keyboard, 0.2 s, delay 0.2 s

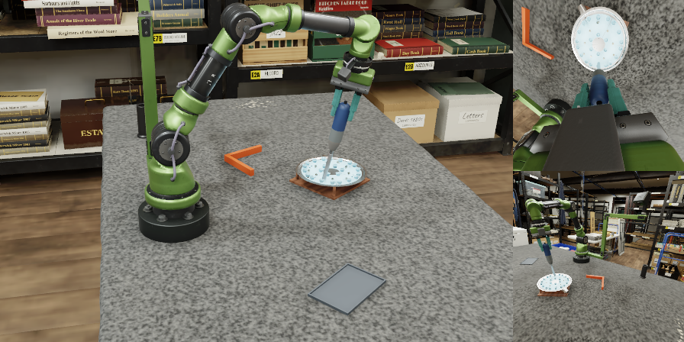R 222 541 1492, -17 98 11, 95 19 -26, 34. Camera 1534, 0 43 90, 100 -1 0

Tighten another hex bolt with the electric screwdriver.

> a9 r1 w3 k1 e6 l2 x34
